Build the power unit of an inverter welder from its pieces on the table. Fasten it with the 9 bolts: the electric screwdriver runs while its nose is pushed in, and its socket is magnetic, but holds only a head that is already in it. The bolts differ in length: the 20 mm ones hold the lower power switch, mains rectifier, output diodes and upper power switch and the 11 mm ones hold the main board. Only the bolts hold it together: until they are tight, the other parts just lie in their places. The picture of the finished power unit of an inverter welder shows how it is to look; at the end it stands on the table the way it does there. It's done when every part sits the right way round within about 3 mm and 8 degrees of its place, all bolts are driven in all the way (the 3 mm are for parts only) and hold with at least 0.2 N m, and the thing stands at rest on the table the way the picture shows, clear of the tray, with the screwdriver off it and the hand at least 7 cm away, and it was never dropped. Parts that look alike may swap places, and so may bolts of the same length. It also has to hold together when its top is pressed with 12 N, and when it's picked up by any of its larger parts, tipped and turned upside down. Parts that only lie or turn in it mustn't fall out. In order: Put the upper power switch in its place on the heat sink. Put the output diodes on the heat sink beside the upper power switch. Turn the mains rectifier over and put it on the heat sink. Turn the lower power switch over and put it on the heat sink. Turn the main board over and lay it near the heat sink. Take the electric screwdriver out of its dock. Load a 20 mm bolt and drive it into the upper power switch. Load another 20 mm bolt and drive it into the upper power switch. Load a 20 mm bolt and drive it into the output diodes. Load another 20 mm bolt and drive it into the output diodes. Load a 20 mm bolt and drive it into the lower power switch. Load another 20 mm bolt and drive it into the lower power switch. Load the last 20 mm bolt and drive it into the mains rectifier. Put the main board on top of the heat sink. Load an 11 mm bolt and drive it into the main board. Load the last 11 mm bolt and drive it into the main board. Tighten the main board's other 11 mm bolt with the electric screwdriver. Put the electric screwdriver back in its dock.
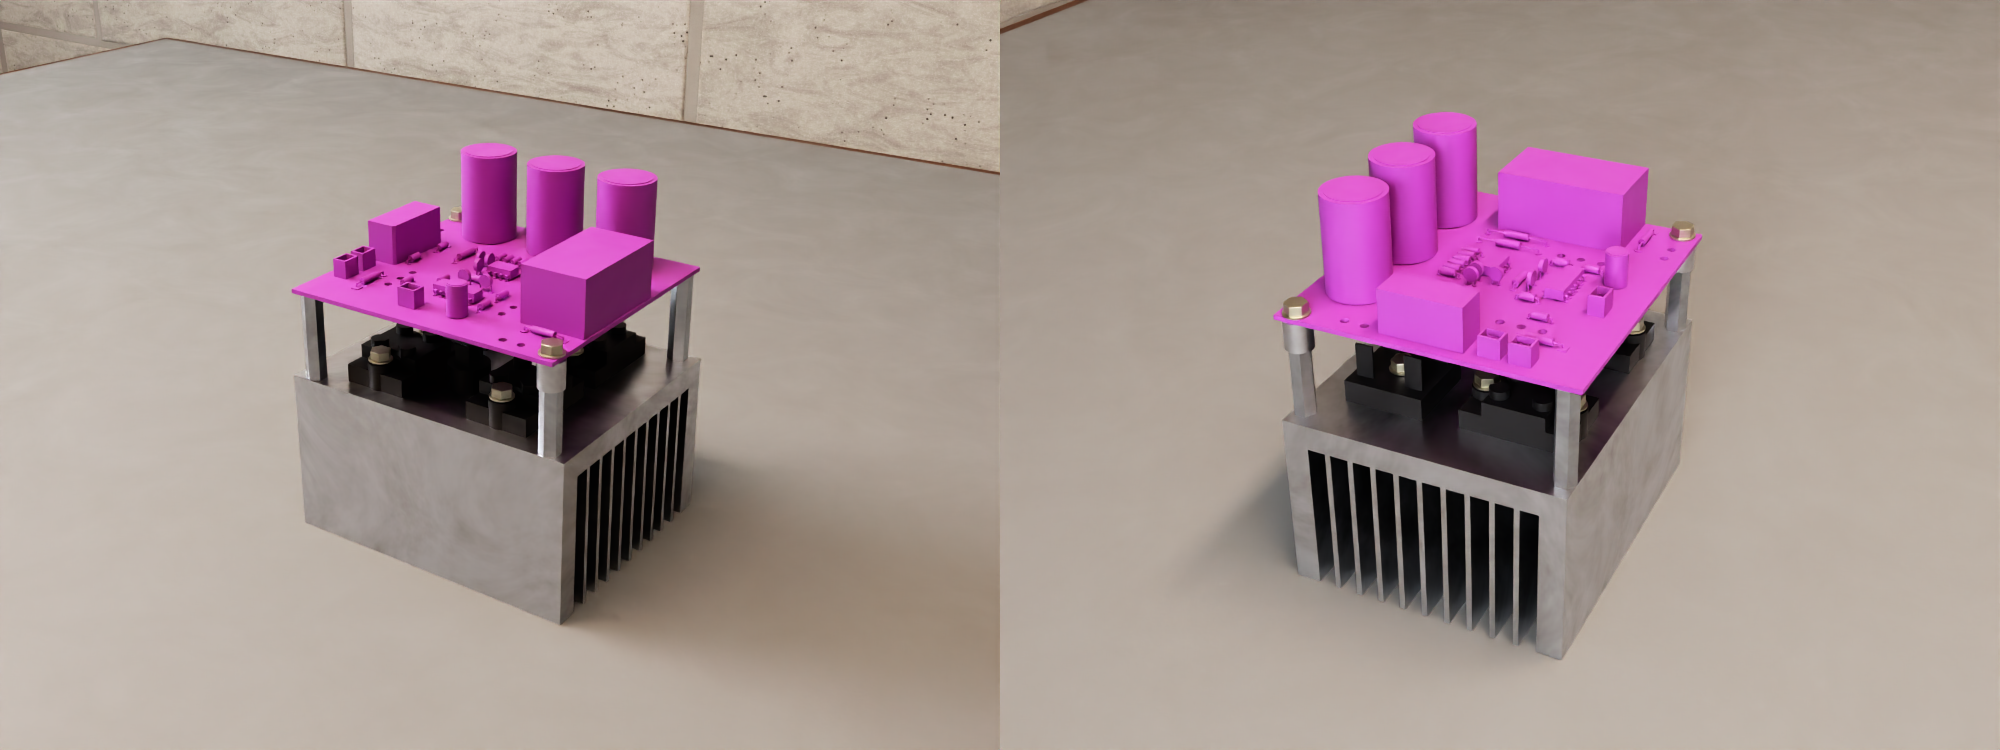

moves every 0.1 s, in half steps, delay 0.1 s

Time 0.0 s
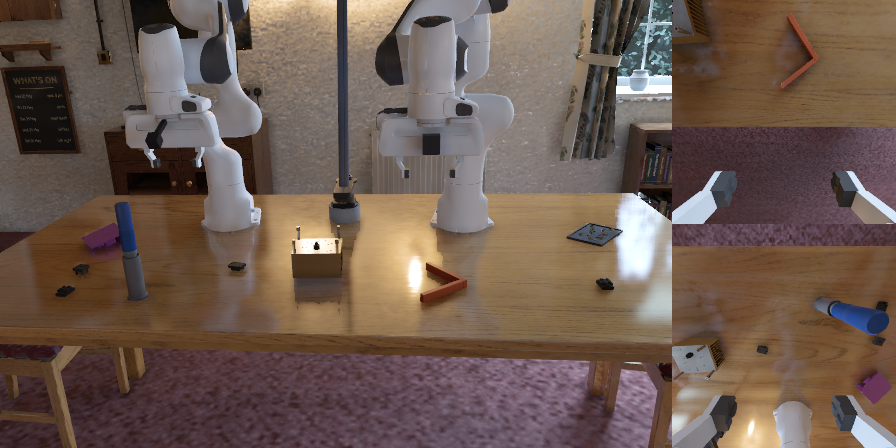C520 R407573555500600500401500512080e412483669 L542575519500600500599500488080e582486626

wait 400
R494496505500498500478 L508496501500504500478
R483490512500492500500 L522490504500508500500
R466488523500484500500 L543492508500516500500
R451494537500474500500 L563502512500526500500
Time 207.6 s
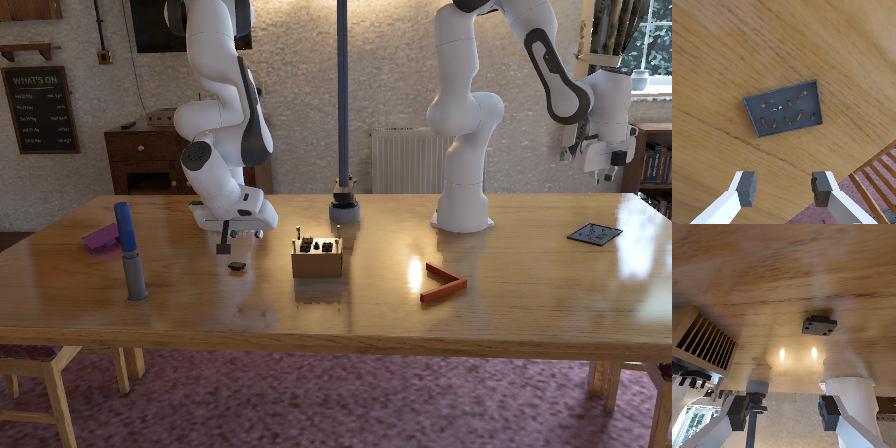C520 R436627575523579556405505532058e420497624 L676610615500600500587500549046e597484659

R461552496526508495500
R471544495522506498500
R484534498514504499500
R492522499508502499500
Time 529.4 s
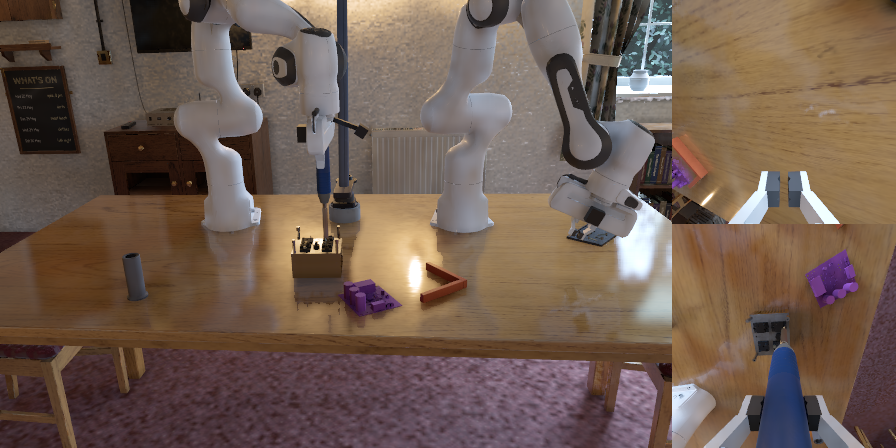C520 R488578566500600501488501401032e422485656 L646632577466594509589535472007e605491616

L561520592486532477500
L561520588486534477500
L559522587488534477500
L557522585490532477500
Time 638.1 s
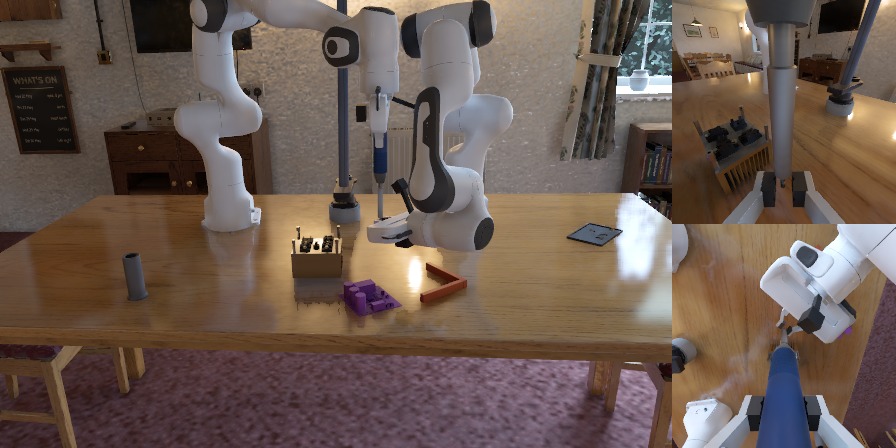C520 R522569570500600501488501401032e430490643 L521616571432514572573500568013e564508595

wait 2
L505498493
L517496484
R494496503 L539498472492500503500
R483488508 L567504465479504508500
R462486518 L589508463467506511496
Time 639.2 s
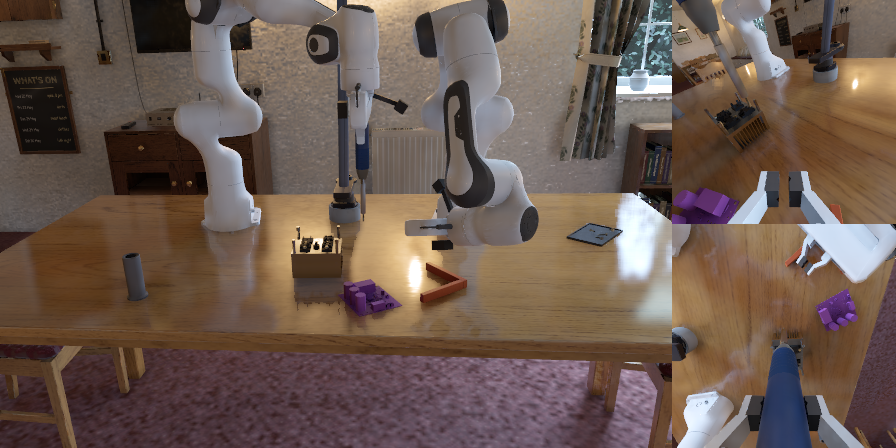C520 R504567578501600501488501401032e423484662 L551618559435532569576534556008e573506592

R411512539 L603512466459516512500
R433528529 L603512466459518510500
R465544515 L603514466459518510500
R490548505 L603512466459520510500
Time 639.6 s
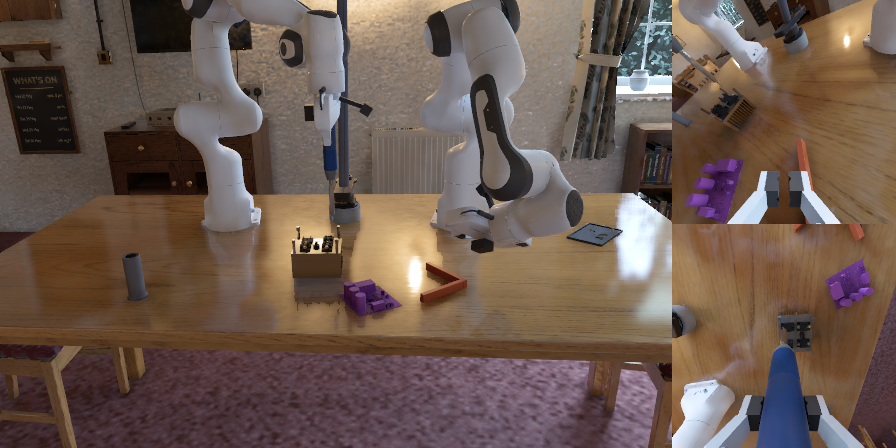C520 R490573584501600501488501401032e420484674 L573621551440547564577555533008e580506591

R500536502 L603512464461522508500
R502518500 L601510466461522508500e521504494
R500506500 L604512472461524508500
L607512481459528508500
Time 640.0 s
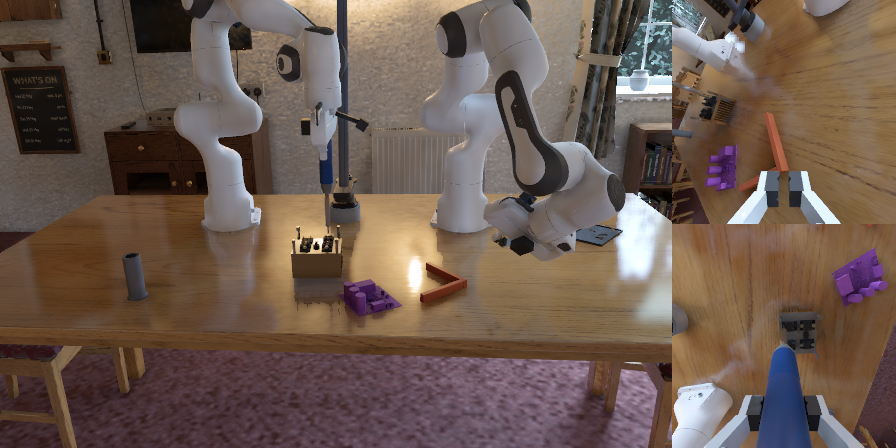C520 R490578584500600501488501401032e420484671 L595623545446561558575566502008e585506590

L609512489456530506500
L609512501456534506500
L606512516456536504500
L601514530458538504500e520478524
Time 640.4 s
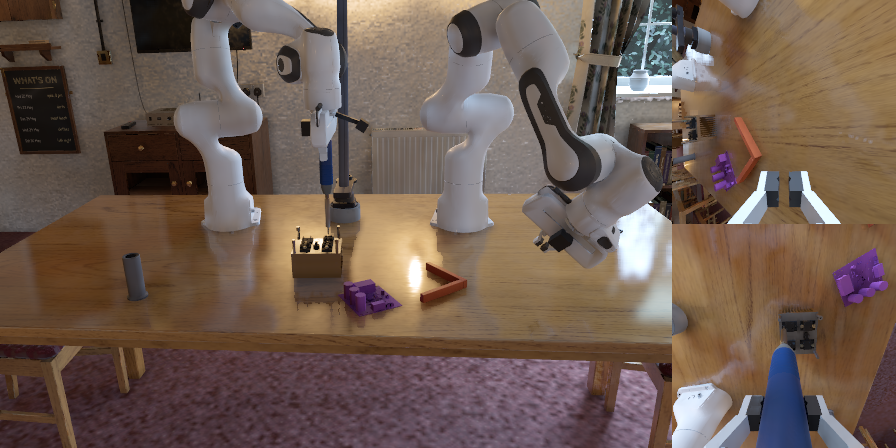C520 R489578584500600501488501401032e420484671 L615625544454573550568565467008e592504592

L597514545458538502500
L590514557462540500500
L583512568464540500500
L574514575468540497500
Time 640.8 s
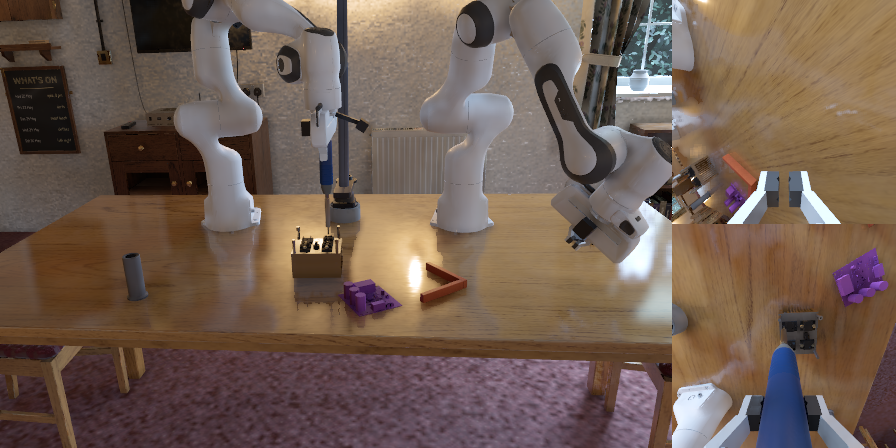C520 R490578584500600501488501401032e420484671 L635628554465585538552552432008e597499599

L571514583470536497500
L565514586471536495500
L561512588473538495500
L559512589475538492500
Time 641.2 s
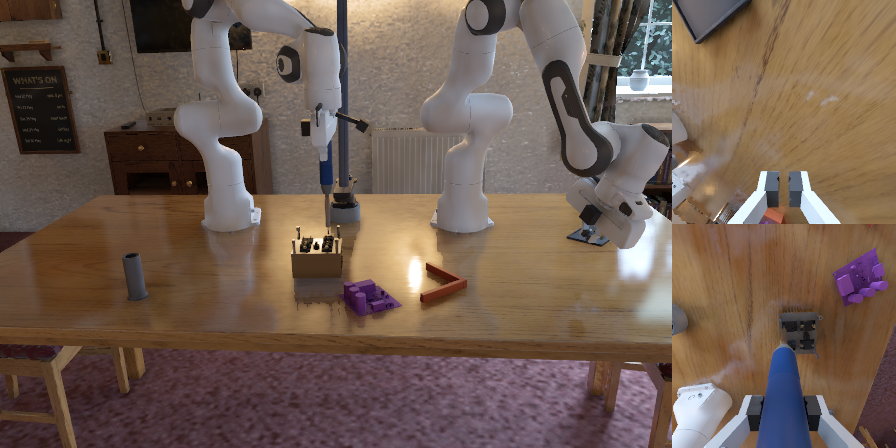C520 R489578584500600501488501401032e420484671 L650631571475593526530533410008e603493609

L559514589477538492500
L559518589477538490500
L561520588479538490500
L561520586481538490500
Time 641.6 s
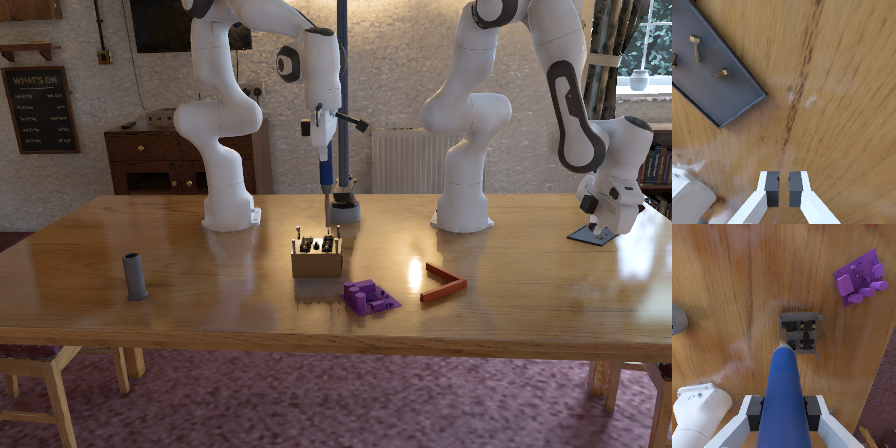C520 R489578584500600501488501401032e420484671 L663634590486598514503515401008e609492616

L558520581483538488500
L552520573485534487500e539512504
L542520560487528489500
L533516545491520493500
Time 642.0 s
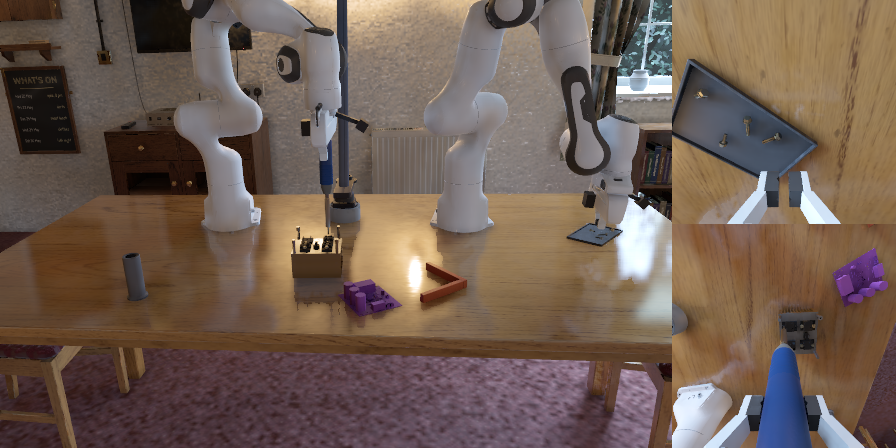C520 R489578584500600501488501401032e420484671 L675638606496600504477503403008e617493619

L521512530495512494500
L512508517498506496500
L505504508500502498500
hold
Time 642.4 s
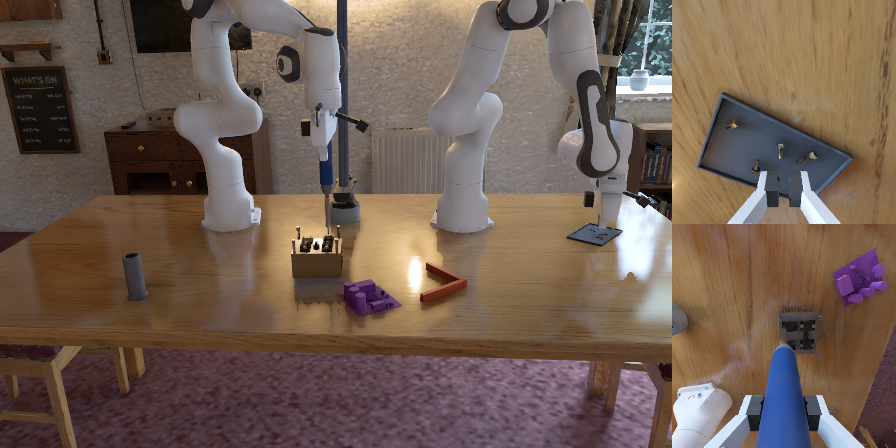C520 R489578584500600501488501401032e420484671 L679640612500600500468500405008e621495620

hold
hold
hold
hold
hold
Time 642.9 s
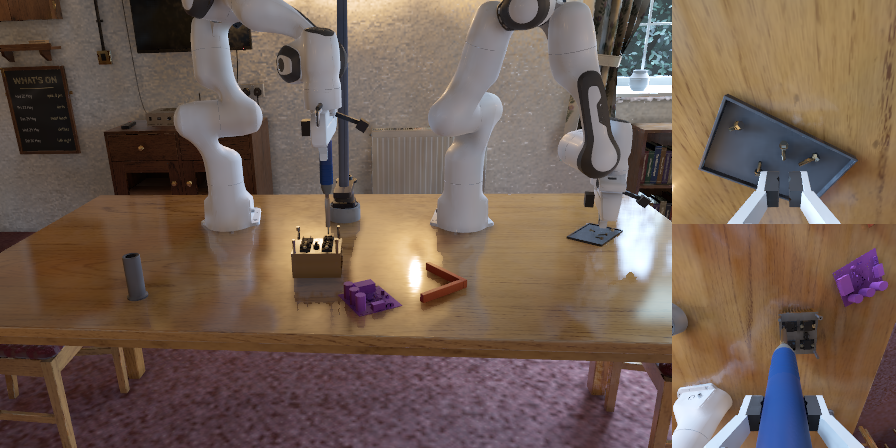C520 R490578584500600501488501401032e420484671 L679640612500600500469500405008e621495620

hold
hold
hold
hold
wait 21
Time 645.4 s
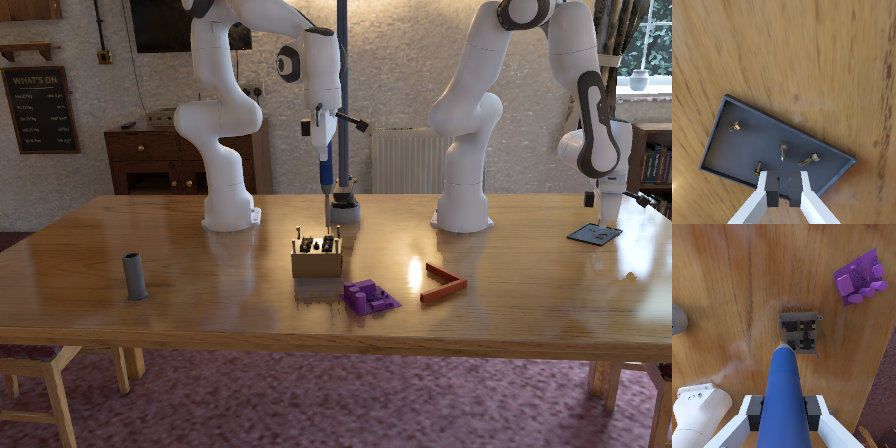C520 R490578584500600501488501401032e420484671 L679640612500600500469500405008e621495620

hold
hold
hold
hold
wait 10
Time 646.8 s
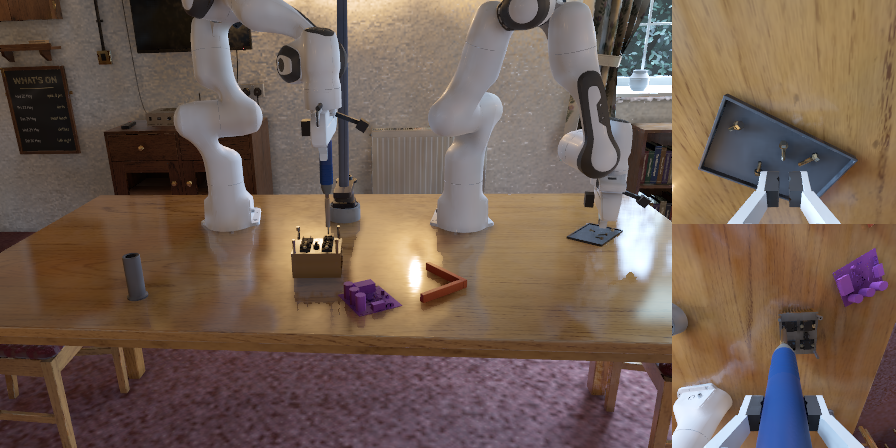C520 R490578584500600501488501401032e420484671 L679640612500600500469500405008e621495620

hold
hold
hold
hold
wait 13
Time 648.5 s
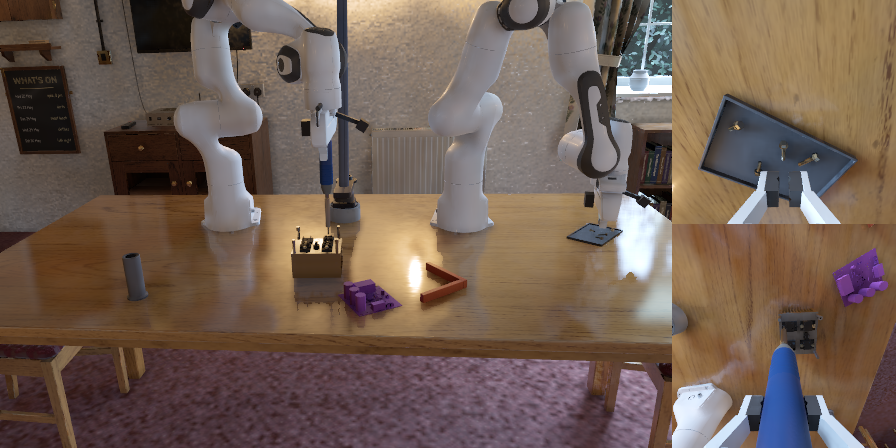C520 R490578584500600501488501401032e420484671 L679640612500600500469500405008e621495620

hold
hold
hold
hold
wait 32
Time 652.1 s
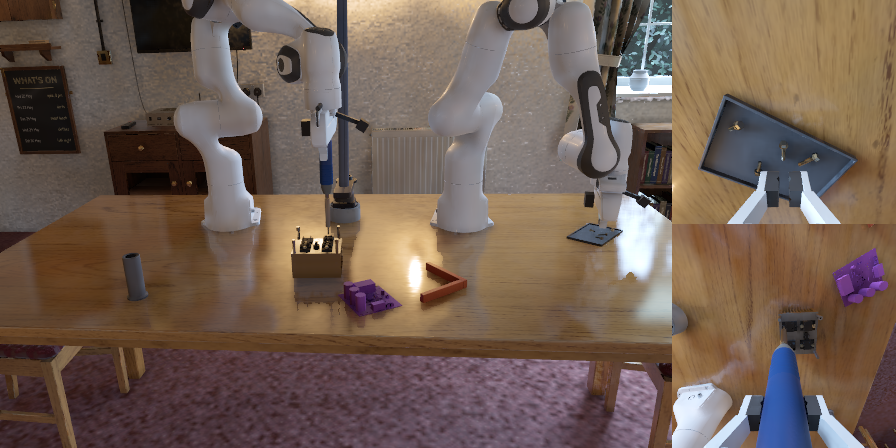C520 R490578584500600501488501401032e420484671 L679640612500600500469500405008e621495620

hold
hold
hold
hold
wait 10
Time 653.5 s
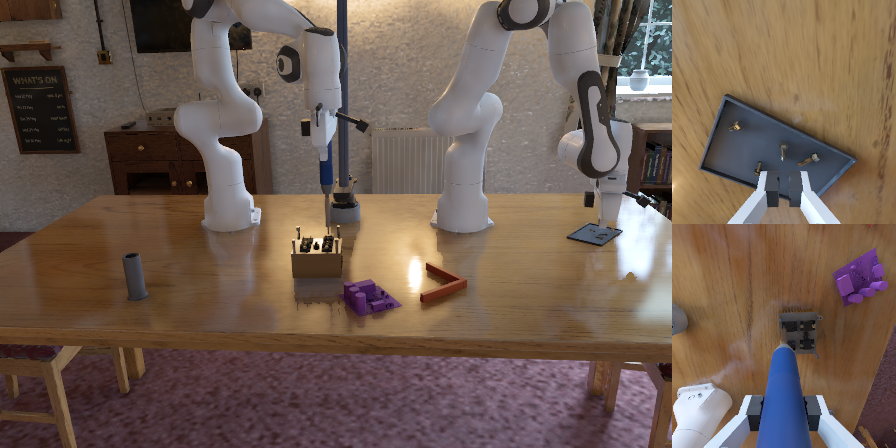C520 R490578584500600501488501401032e420484671 L679640612500600500469500405008e621495620

hold
hold
hold
hold
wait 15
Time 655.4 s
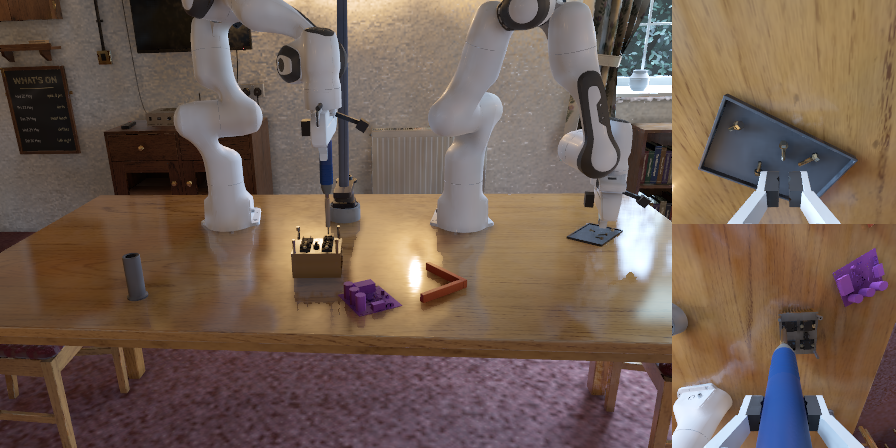C520 R490578584500600501488501401032e420484671 L679640612500600500469500405008e621495620

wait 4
L500502500
R500502500 L498514500e517506504
R502506500 L498524500
R502508502 L498526500
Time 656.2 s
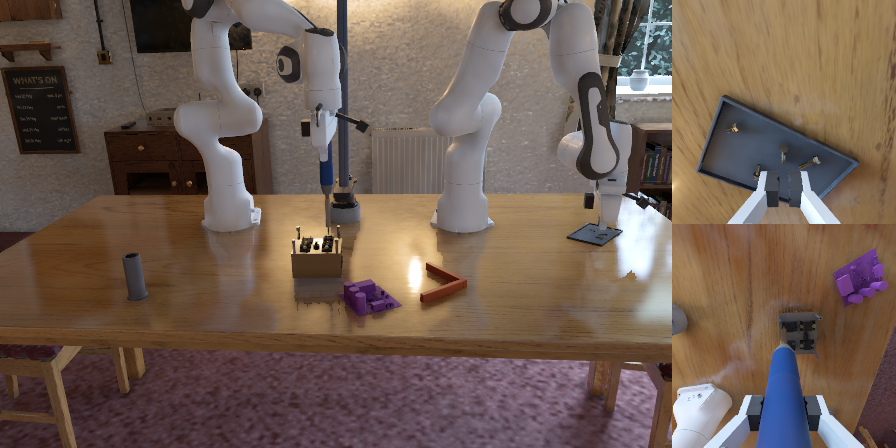C520 R490579584500600501488501401032e420484671 L678643612500600500469500405008e624496620

R500506502 L498520500e525512506
R500504500 L500514502
L502508500
R500500500 L502506498
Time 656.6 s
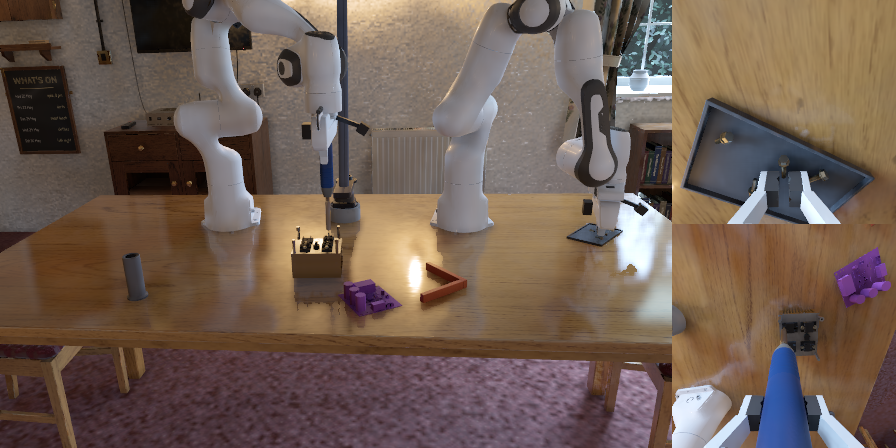C520 R490580584500600501488501401032e421484670 L678646612500600500469500405008e628498620

L502506500e511504509
L502506500
L502504500
L502502498
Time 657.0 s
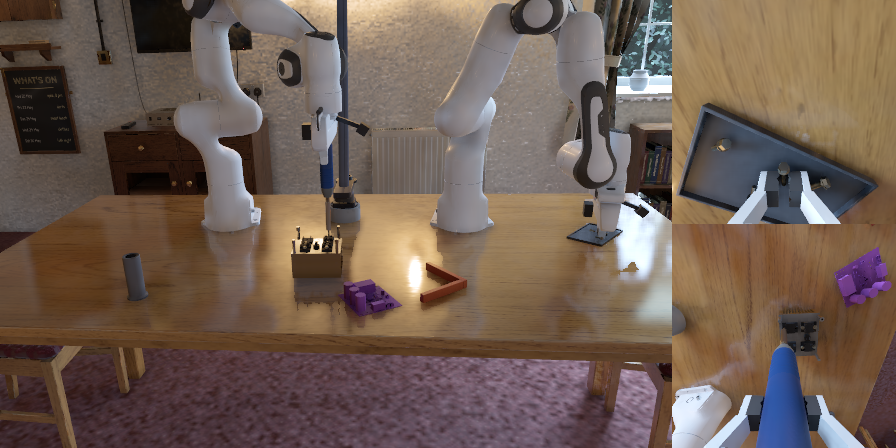C520 R490580584500600501488501401032e421484670 L679647612500600500469500405008e630499621

hold
hold
L500500500500500500492
hold
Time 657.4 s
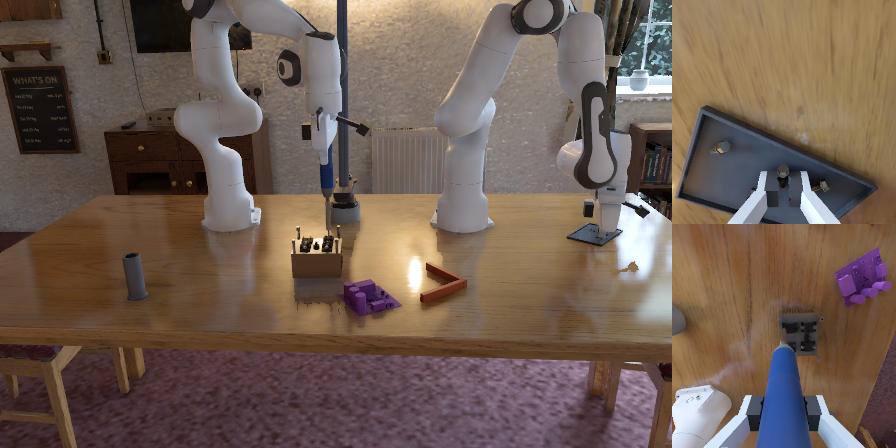C520 R490580584500600501488501401032e421484670 L679647612500600500469500405008e630499621

hold
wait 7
L500498500
L500486500e491488515
L500472500
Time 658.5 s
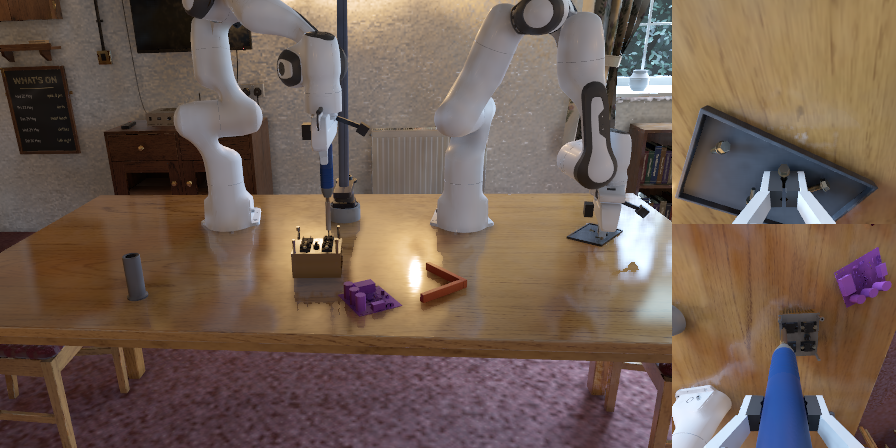C520 R490580584500600501488501401032e421484670 L679647612500600500469500405003e629498622

L500470500
L500476498
L498488500
L500494500
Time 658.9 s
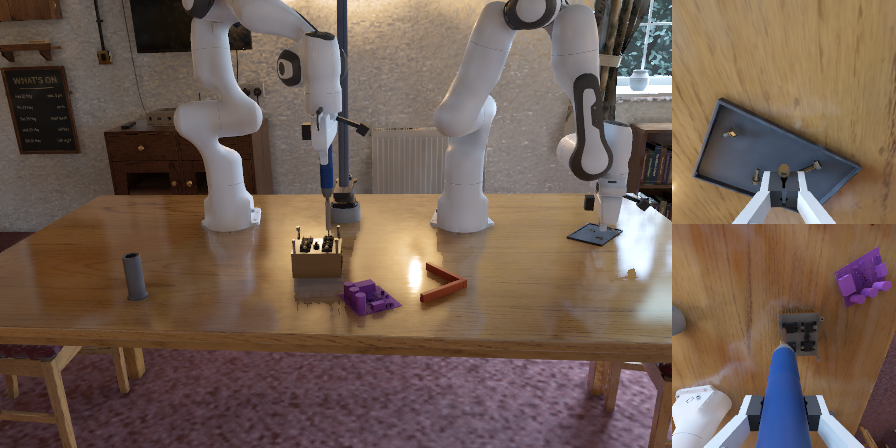C520 R490580584500600501488501401032e421484670 L679642612500600500469500405003e625495624

hold
hold
hold
hold
hold
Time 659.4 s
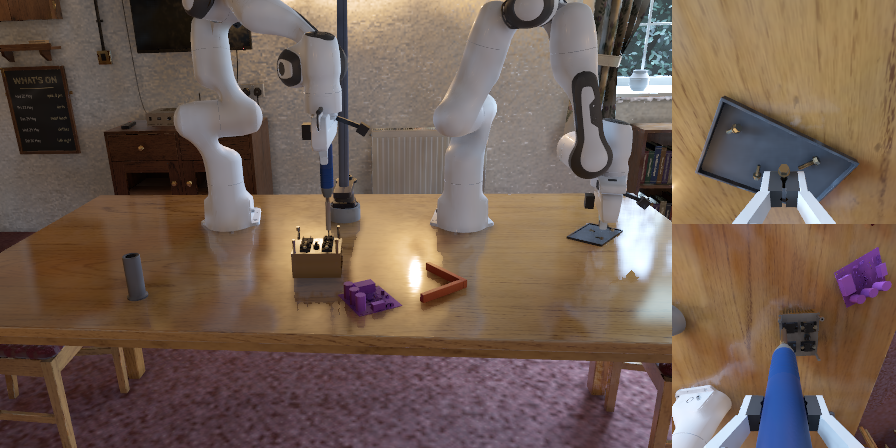C520 R490580584500600501488501401032e421484670 L679641612500600500469500405003e625495625

hold
hold
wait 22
R500500500
R500506500
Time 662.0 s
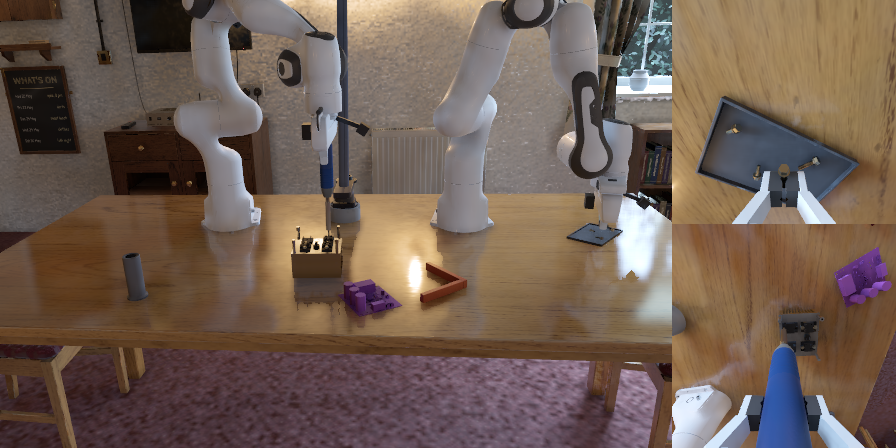C520 R490581584500600501488501401032e421484670 L679641612500600500469500405003e625495624

R500512500
R500510500
R500506500
R500504500
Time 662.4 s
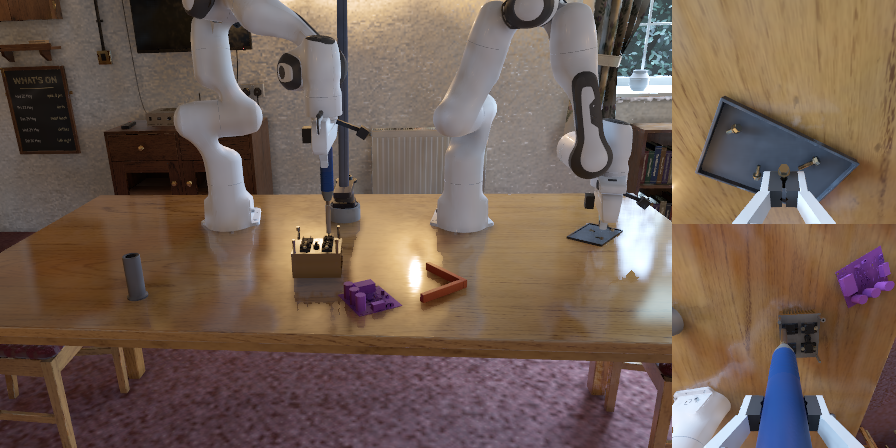C520 R490583584500600501488501401032e421484669 L679641612500600500469500405003e625495624

R500504500
hold
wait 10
R500502500
R500504500
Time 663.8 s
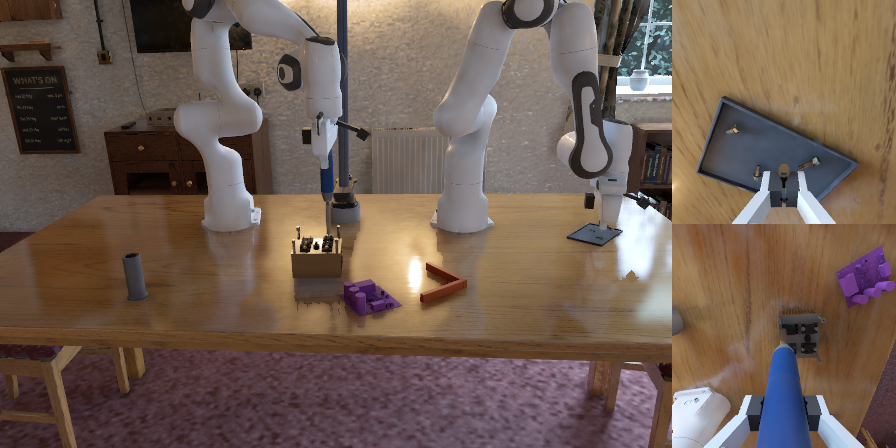C520 R490583584500600501488501401032e421484669 L679641612500600500469500405003e625495624

R500508500
R500510500
hold
R500508500
hold
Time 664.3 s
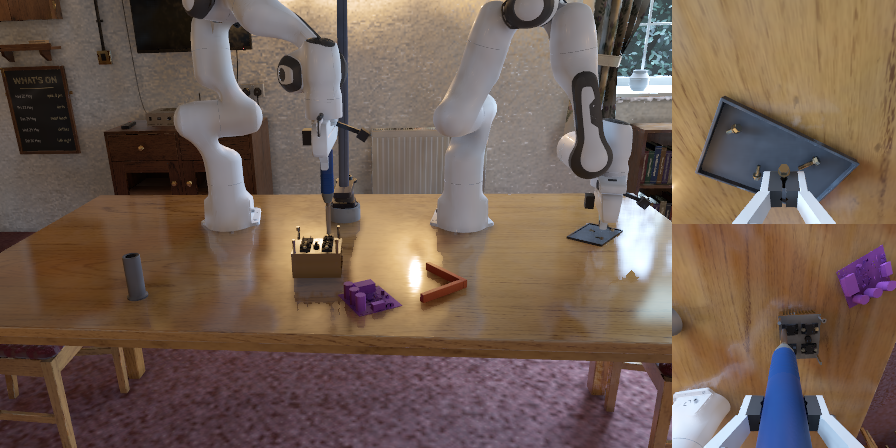C520 R490584584500600501488501401032e421484668 L679641612500600500469500405003e625495624

hold
hold
hold
hold
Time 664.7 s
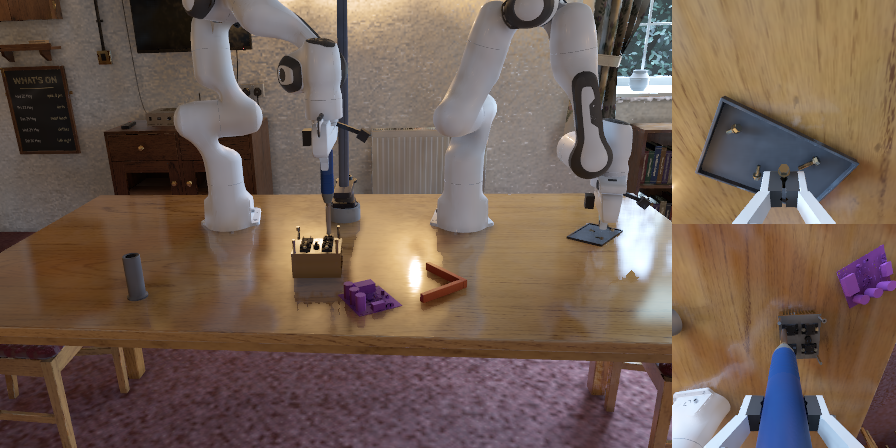C520 R490584584500600501488501401032e421484668 L679641612500600500469500405003e625495624

hold
hold
hold
R500504500
